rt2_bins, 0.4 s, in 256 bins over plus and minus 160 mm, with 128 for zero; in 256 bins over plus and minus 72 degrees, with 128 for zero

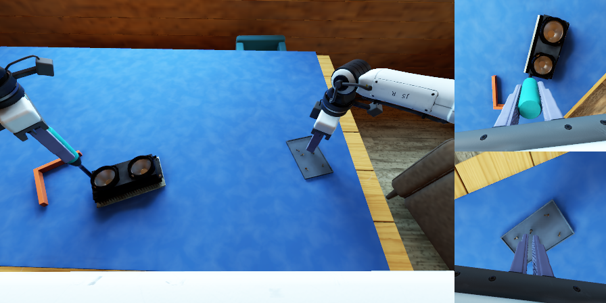R 542 -268 38, 0 0 -100, -86 51 0, 9. L 436 390 168, -1 0 -100, -72 -69 1, 33. Base. Head 0 56. Camera 141 0 602, 56 0 -83, 0 -100 0

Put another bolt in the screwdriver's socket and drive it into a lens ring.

0 128 128 128 128 128 128 236 128 126 127 128 128 128 254 128 128 128 128 128
